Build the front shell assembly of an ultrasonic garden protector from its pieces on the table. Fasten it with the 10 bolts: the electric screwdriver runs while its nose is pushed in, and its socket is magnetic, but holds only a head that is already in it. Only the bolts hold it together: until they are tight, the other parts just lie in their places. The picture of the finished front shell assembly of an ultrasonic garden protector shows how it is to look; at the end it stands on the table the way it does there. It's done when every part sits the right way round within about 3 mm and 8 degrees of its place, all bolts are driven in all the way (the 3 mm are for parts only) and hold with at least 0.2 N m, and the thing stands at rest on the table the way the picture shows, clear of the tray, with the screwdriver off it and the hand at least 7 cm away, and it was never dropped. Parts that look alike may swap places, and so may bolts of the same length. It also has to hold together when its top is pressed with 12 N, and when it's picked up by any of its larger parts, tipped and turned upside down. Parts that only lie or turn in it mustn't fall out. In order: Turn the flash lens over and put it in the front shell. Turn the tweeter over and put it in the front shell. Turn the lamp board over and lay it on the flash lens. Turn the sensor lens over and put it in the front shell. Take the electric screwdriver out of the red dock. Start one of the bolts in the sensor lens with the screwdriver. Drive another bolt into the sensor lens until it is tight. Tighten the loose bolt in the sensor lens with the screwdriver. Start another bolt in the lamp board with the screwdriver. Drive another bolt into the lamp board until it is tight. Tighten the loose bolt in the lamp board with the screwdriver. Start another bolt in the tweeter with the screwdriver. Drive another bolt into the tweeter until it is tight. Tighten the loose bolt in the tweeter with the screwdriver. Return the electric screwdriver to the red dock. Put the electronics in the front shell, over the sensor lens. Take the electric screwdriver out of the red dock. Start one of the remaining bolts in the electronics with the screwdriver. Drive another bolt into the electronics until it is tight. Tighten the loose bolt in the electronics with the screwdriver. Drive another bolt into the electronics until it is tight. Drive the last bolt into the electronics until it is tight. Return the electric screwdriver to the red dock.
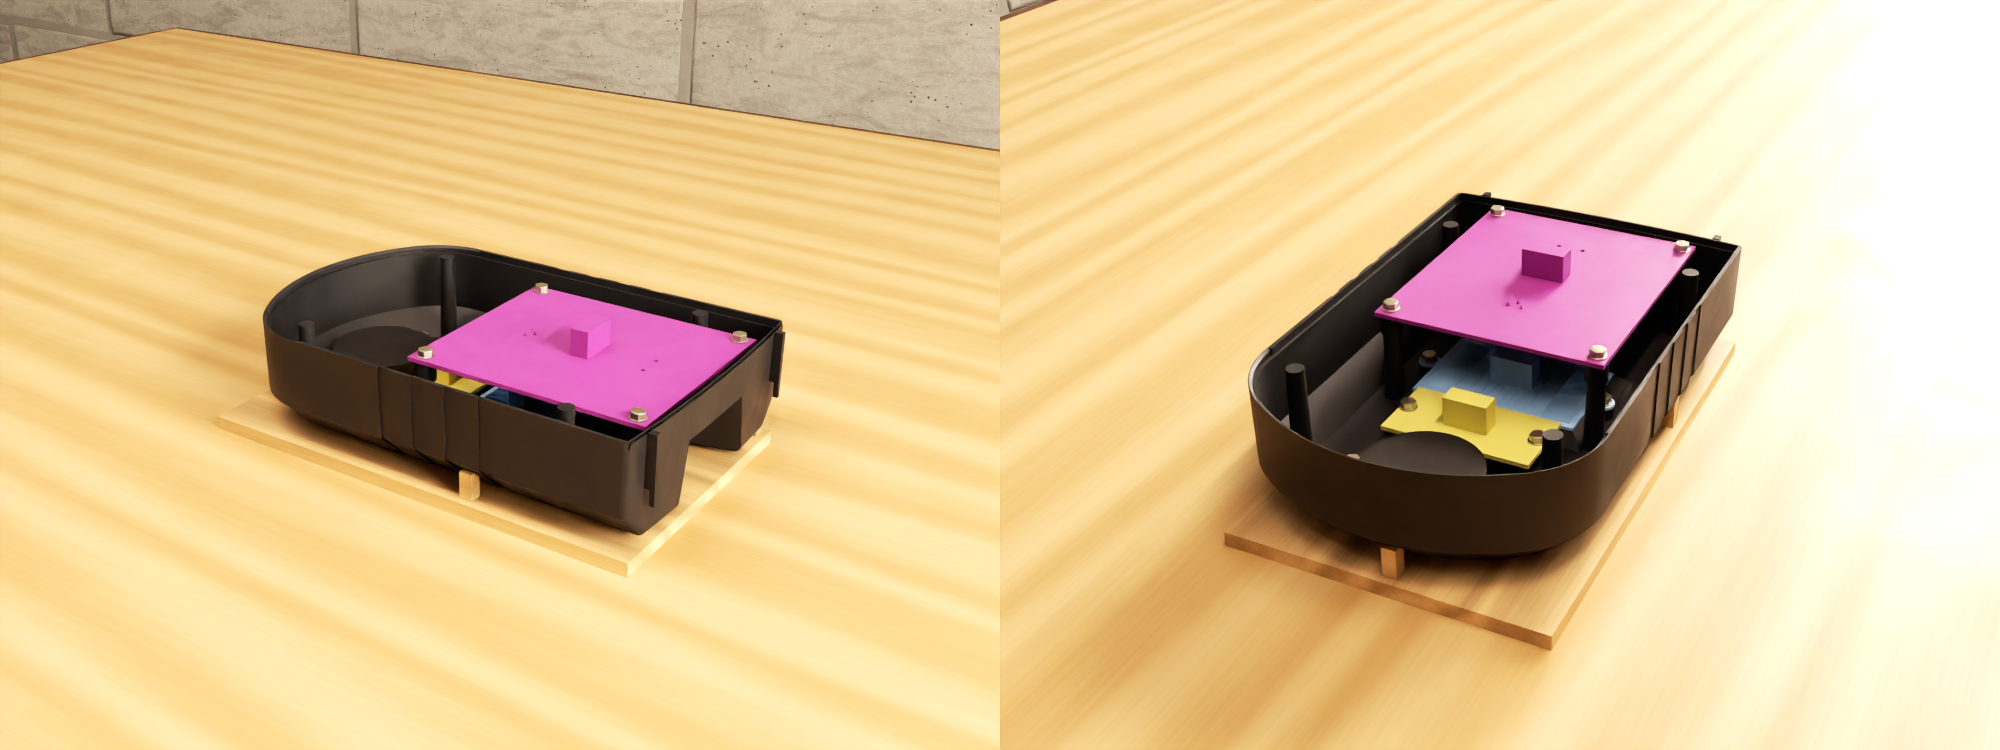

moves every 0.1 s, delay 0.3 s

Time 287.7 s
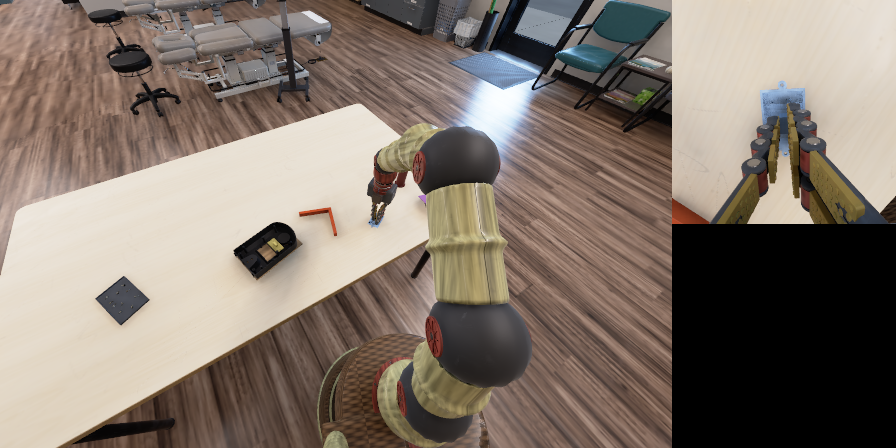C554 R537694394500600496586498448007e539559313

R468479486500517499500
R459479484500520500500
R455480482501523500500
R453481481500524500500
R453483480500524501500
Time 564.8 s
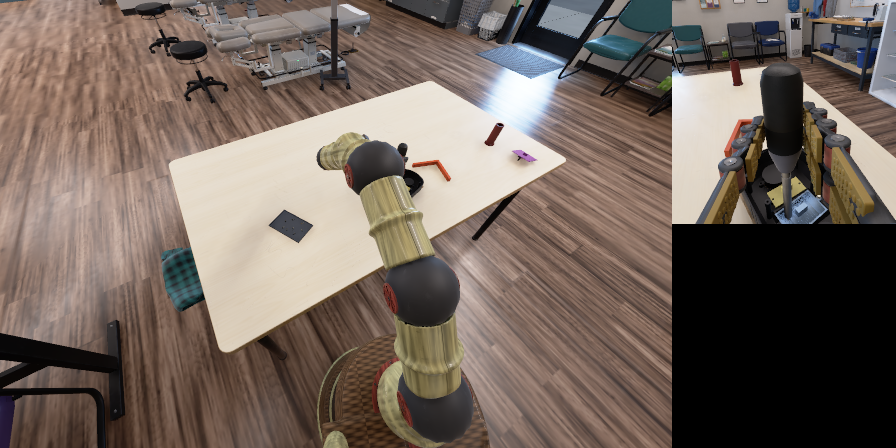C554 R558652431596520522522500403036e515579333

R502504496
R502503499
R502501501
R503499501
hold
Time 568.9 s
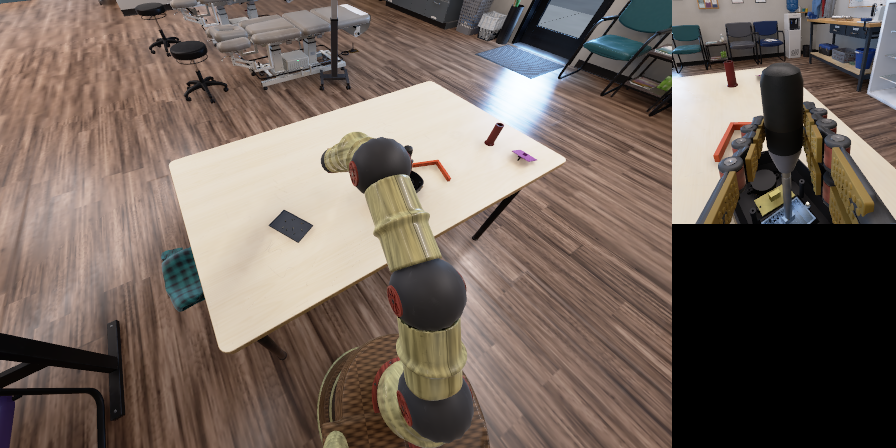C554 R561652428596520522522500402036e517576331

hold
hold
hold
hold
hold
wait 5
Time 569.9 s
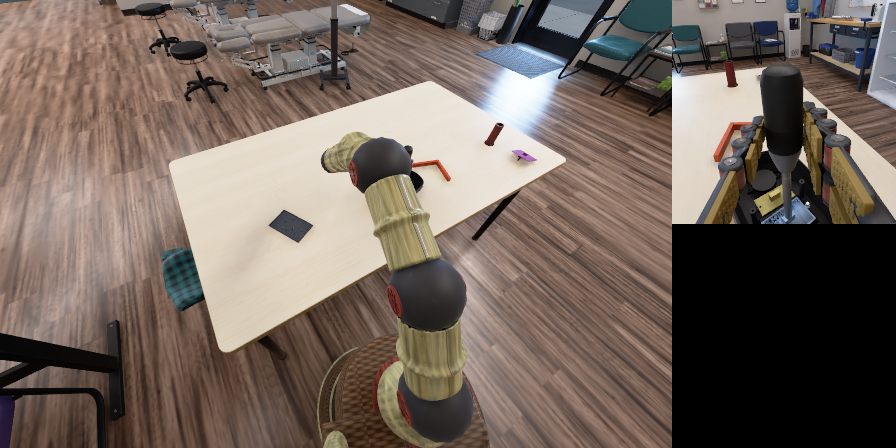C554 R561652428596520522522500402036e517576331

hold
hold
hold
hold
hold
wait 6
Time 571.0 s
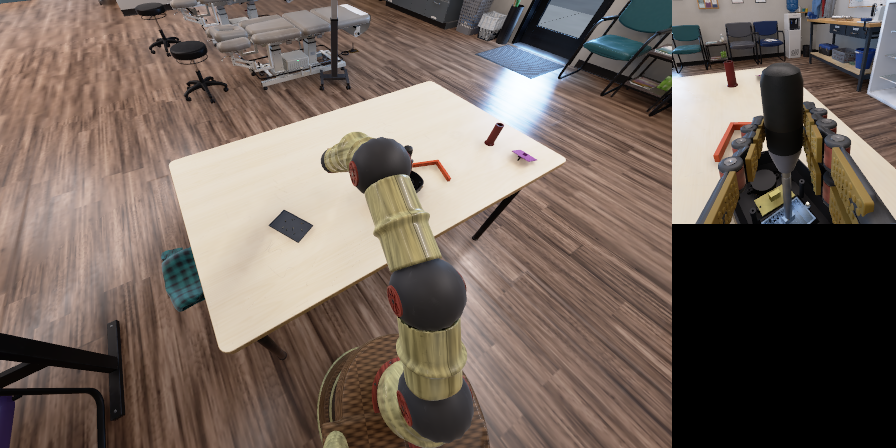C554 R561652428596520522522500402036e517576331

R500498500
R498498503
R495498507
R491497511
R490498511
R491500510
R495503506
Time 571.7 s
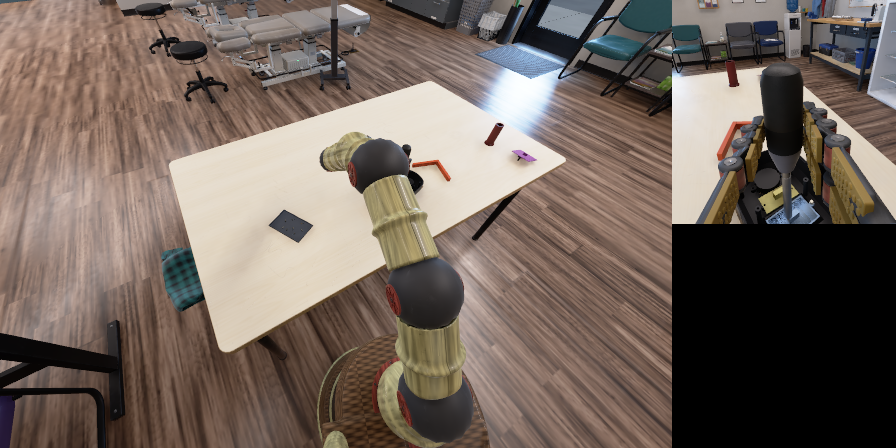C554 R560652431596520522522500402036e517577332

R499505503
R501506500
R501504499
R501501499
hold
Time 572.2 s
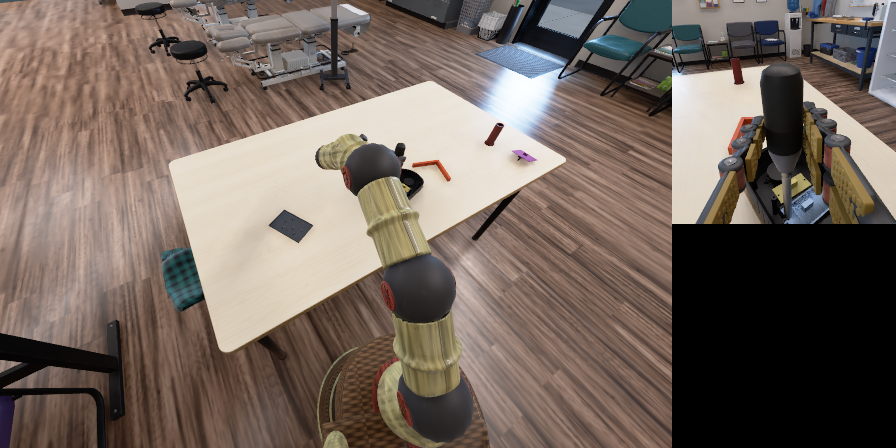C554 R556654434596520522522500402036e515582335

hold
hold
hold
hold
hold
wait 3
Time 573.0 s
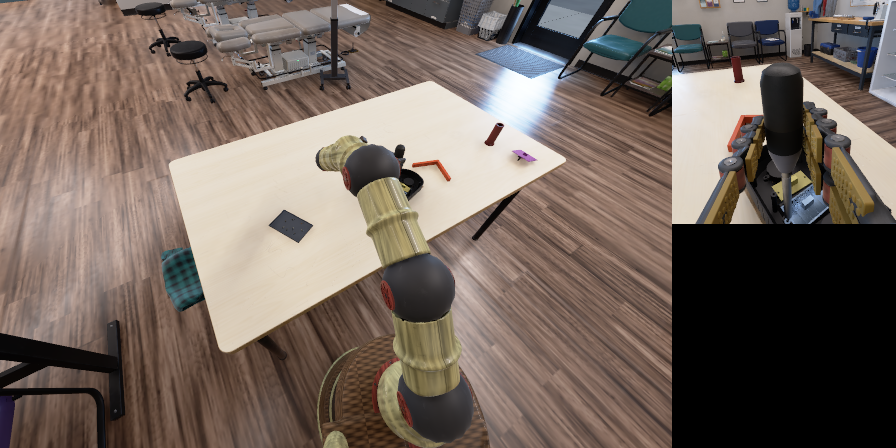C554 R556655434596520522522500402036e514583335

hold
hold
hold
hold
hold
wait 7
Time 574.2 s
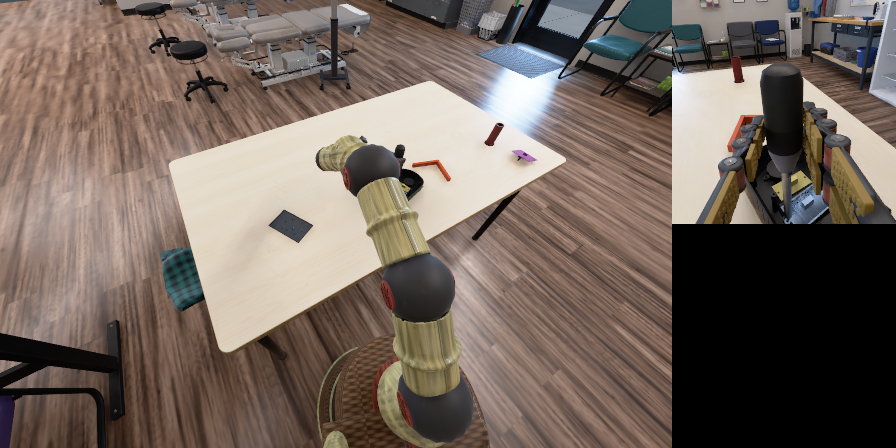C554 R556655434596520522522500402036e514583335

hold
hold
hold
hold
hold
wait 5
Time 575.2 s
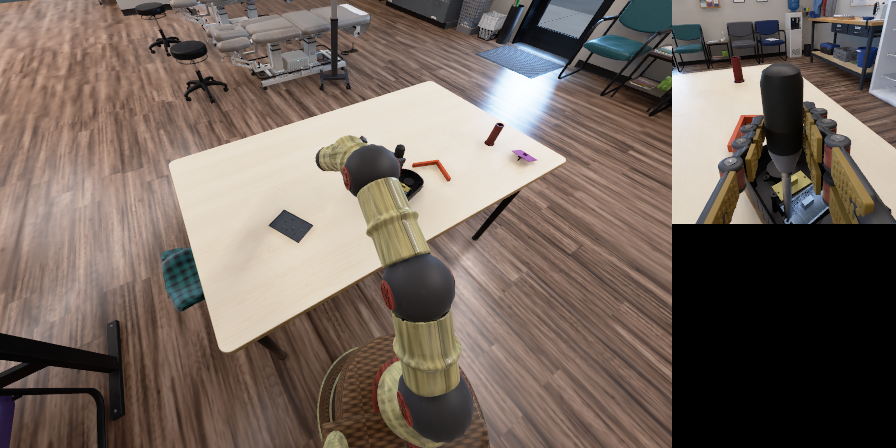C554 R556655434596520522522500402036e514583335

hold
hold
hold
hold
hold
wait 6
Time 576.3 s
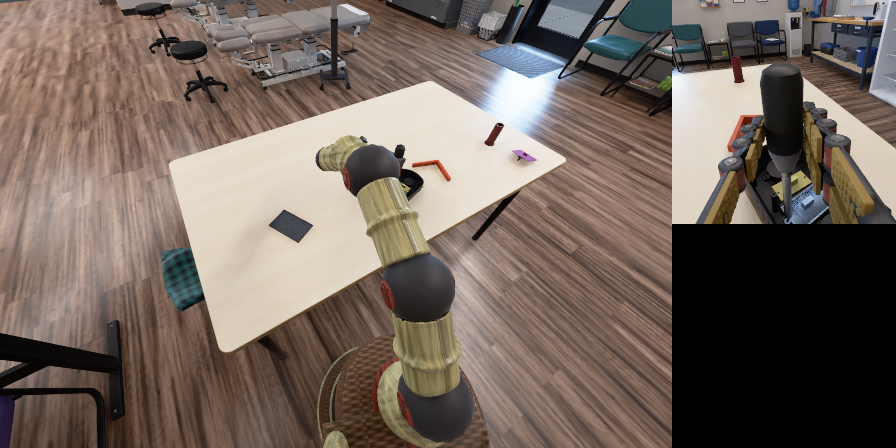C554 R556655434596520522522500402036e514583335

hold
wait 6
R501495499
R501491498
R503489496
R506489492
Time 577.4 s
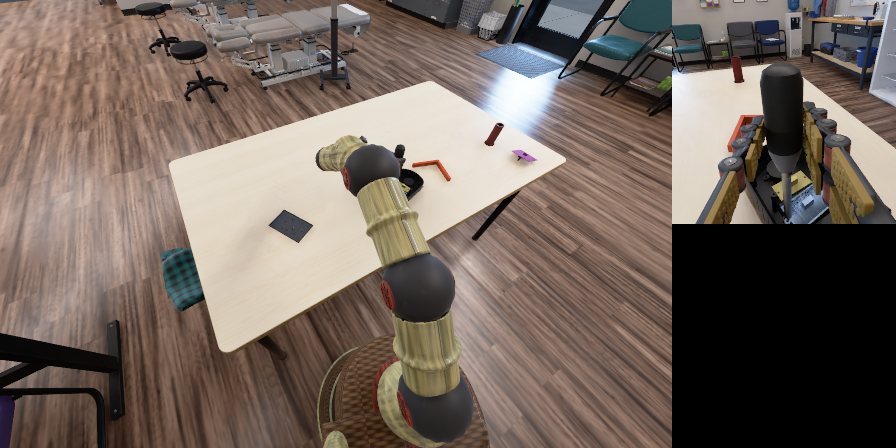C554 R556655434596520522522500402036e514583335

R509493488
R511496485
R510499485
R508500488
R504502493
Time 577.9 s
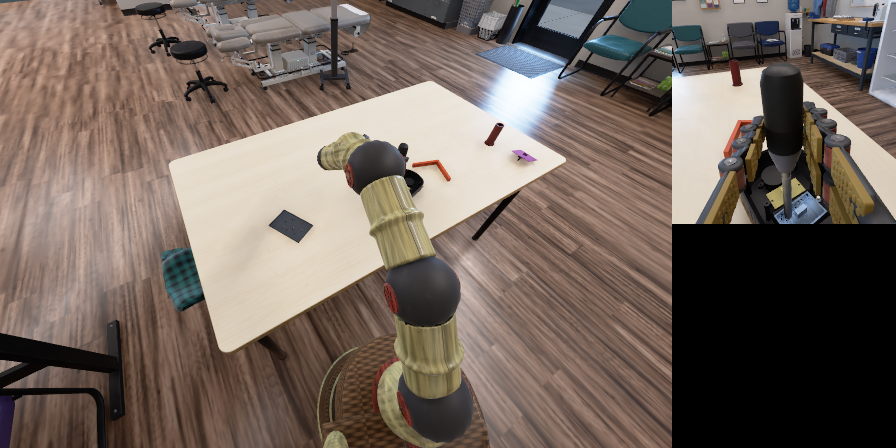C554 R558652431596520522522500403036e516579333

R502505497
R502504500
hold
R503498500
R502498500
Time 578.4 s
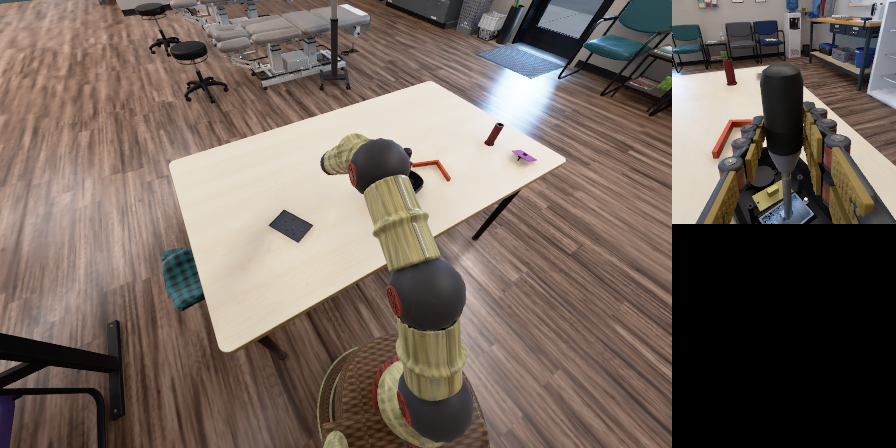C554 R561654428596520522522500402036e517577331

R502498500
hold
R501496499
R501493499
R500491499
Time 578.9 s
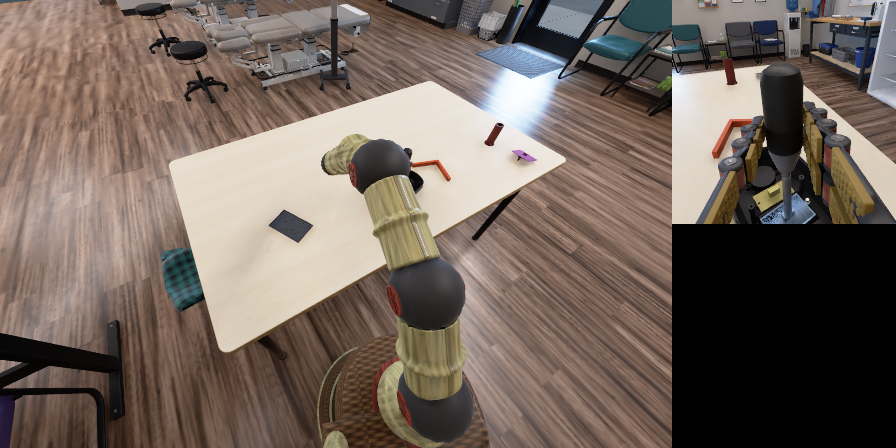C554 R561654428596520522522500402036e517577332

R500491499
R501493499
hold
hold
hold
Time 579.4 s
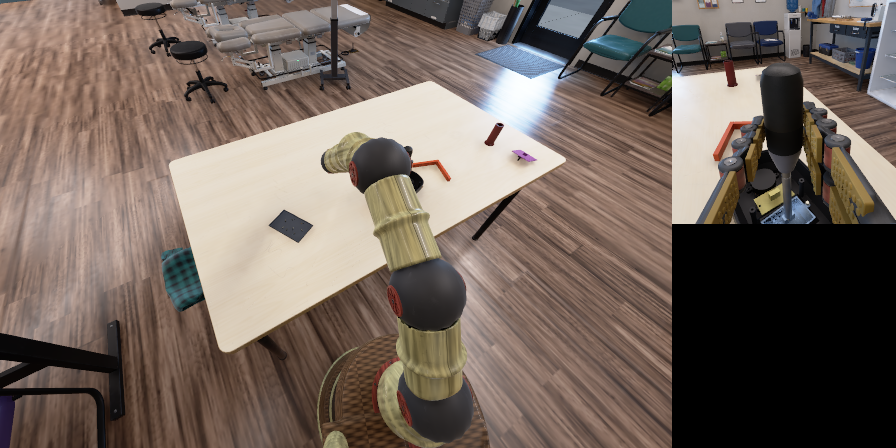C554 R561652428596520522522500402036e517576331

hold
hold
hold
hold
hold
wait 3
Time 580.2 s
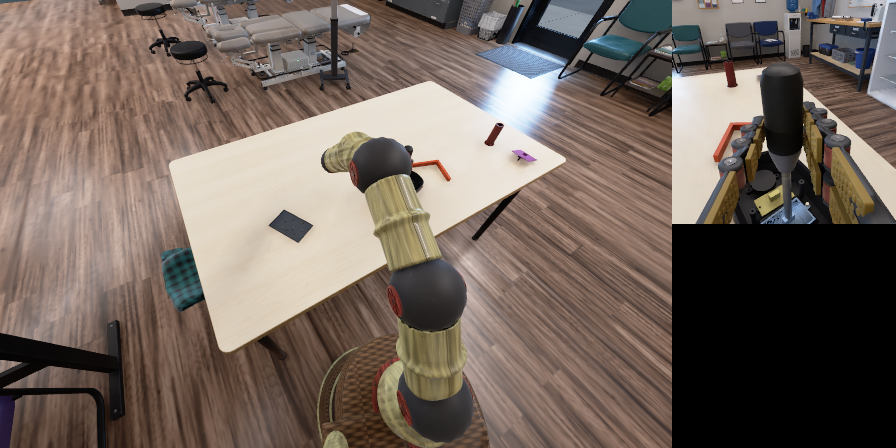C554 R561652428596520522522500402036e517576331

hold
hold
hold
hold
hold
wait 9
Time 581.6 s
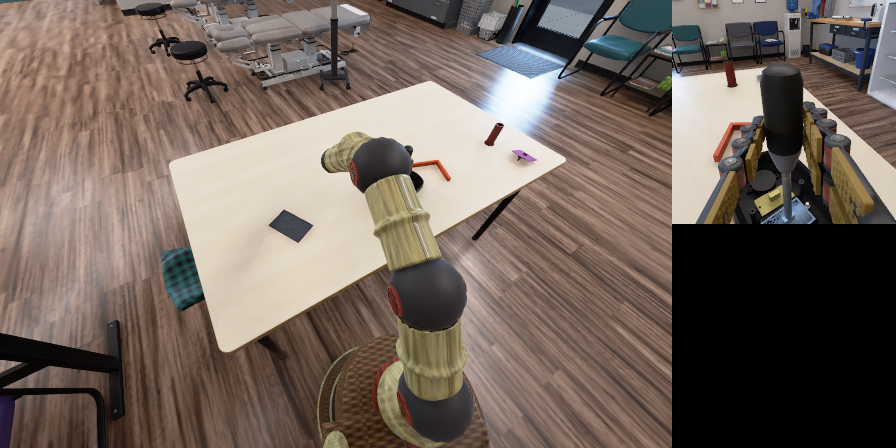C554 R561652428596520522522500402036e517576331

hold
hold
hold
hold
hold
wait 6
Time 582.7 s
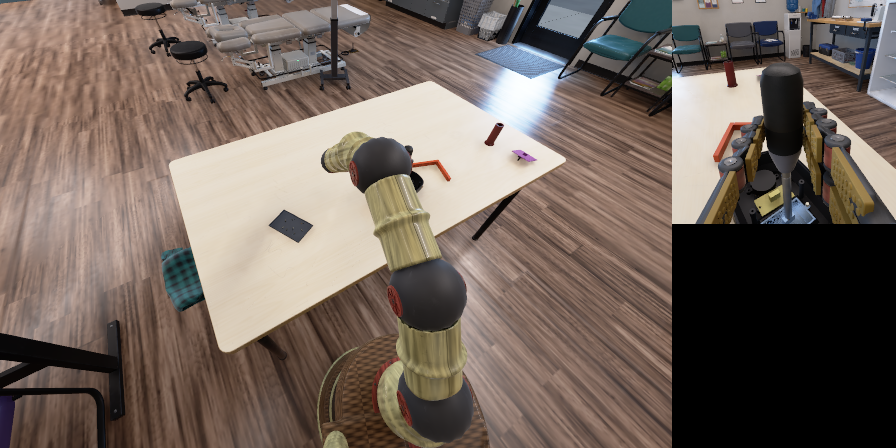C554 R561652428596520522522500402036e517576331

hold
hold
hold
hold
hold
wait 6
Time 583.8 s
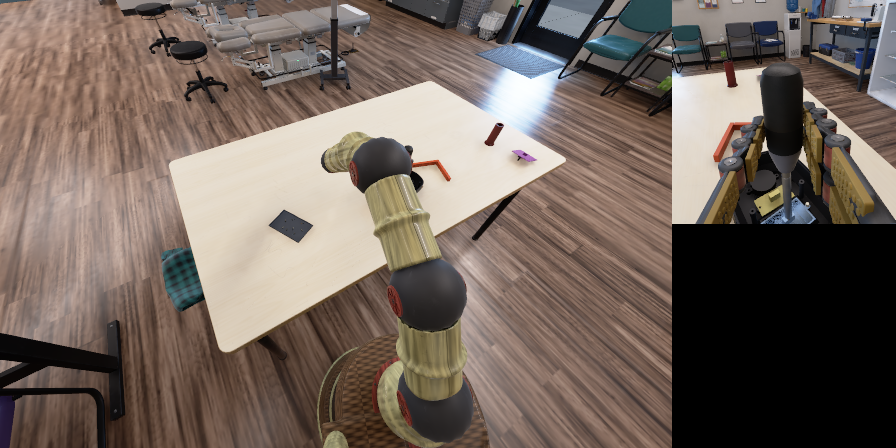C554 R561652428596520522522500402036e517576331

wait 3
R499498500
R497498502
R494498506
R492498510
R491499512
R492500511
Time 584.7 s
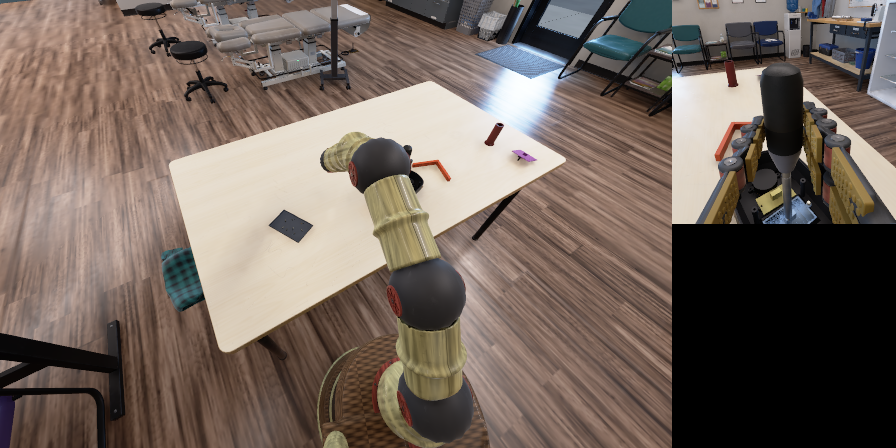C554 R560652429596520522522500402036e517576331

R495502507
R498504503
R500506500
R501505499
hold
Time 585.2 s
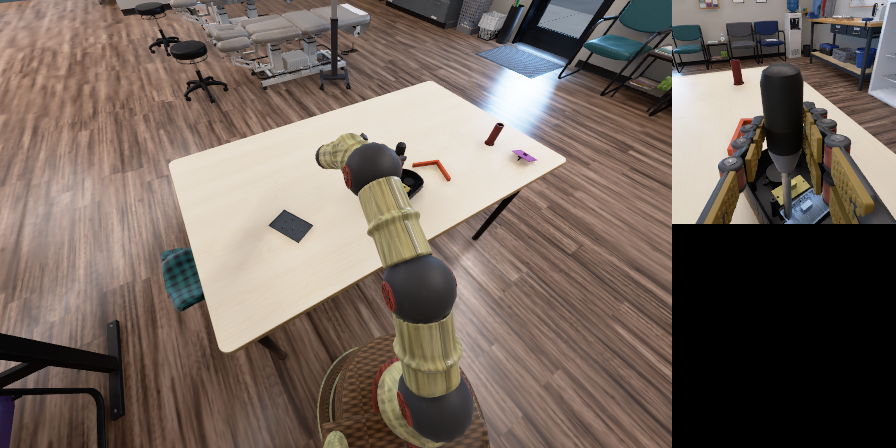C554 R556653434596520521522500402036e515581334

hold
R501498499
hold
hold
hold
hold
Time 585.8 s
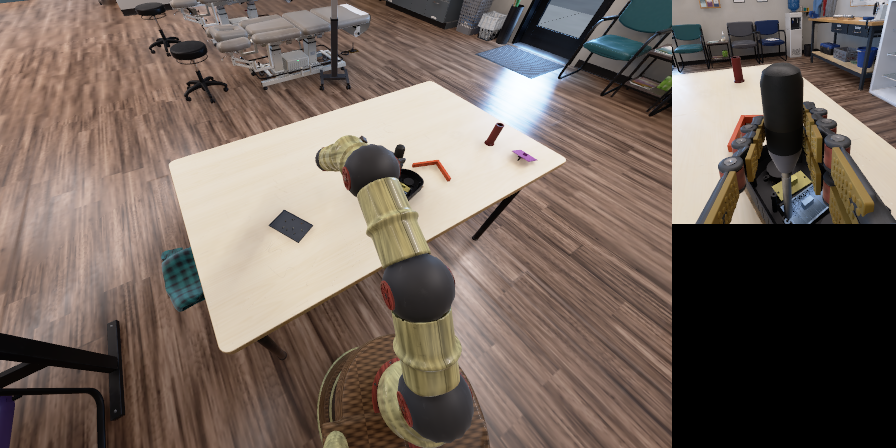C554 R556655434596520522522500402036e514583335

hold
hold
hold
hold
hold
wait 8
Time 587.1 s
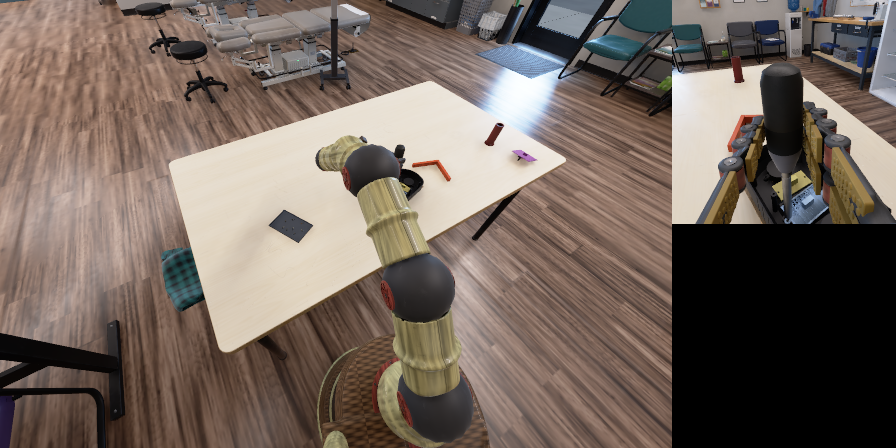C554 R556655434596520522522500402036e514583335

hold
hold
hold
hold
hold
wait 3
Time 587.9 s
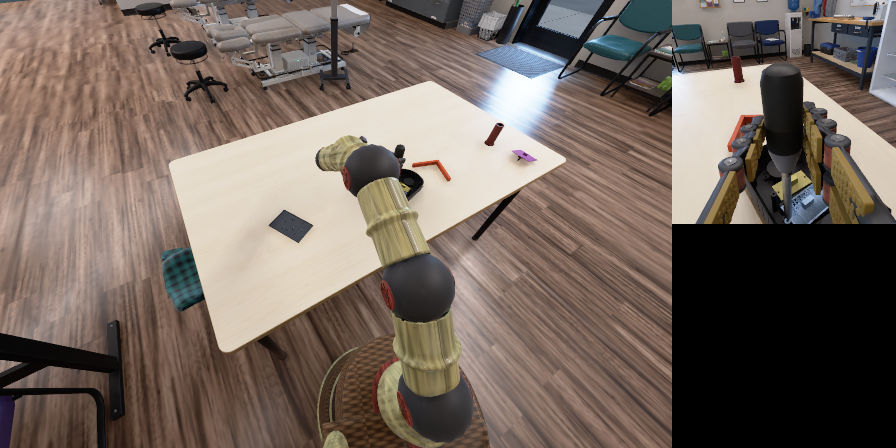C554 R556655434596520522522500402036e514583335

hold
hold
hold
hold
hold
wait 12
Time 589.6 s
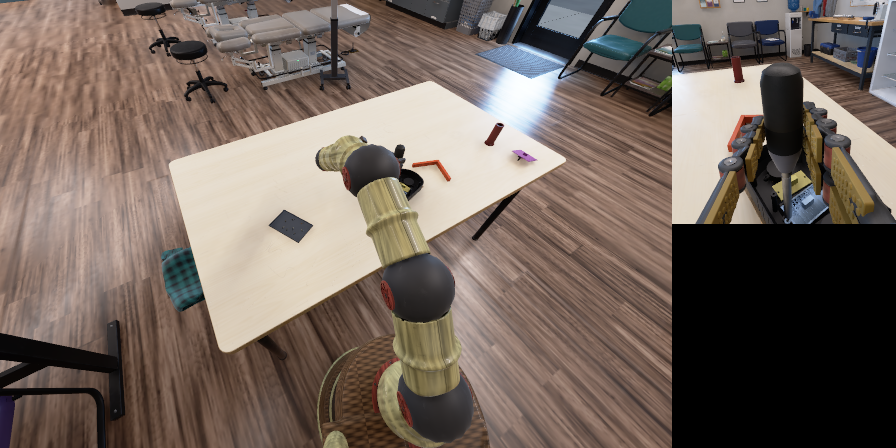C554 R556655434596520522522500402036e514583335

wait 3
R501497499
R501494499
R502491498
R504489495
R506490491
R509493487
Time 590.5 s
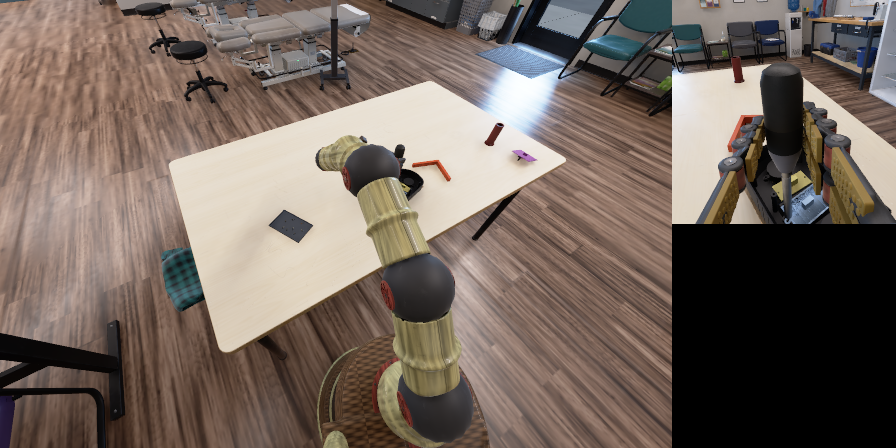C554 R556655434596520522522500402036e514583335

R511496485
R511500486
R508501489
R504503494
R502504498
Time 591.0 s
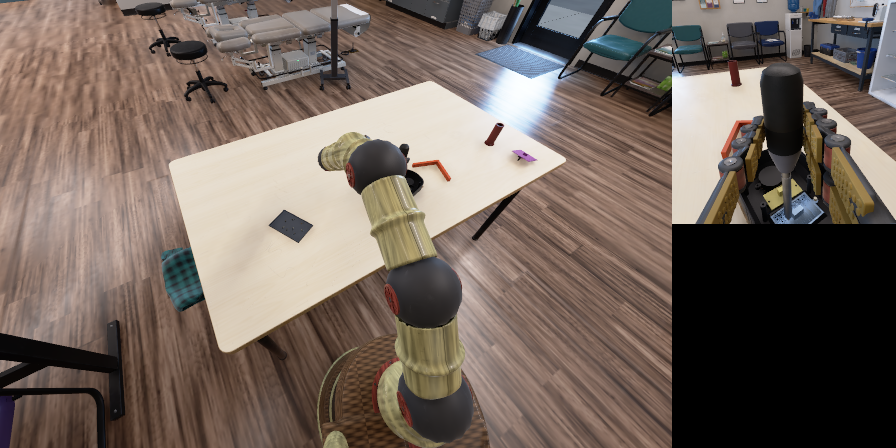C554 R559652430596520522522500403036e516578332

R501503500
R502501500
R502498500
R503498500
hold
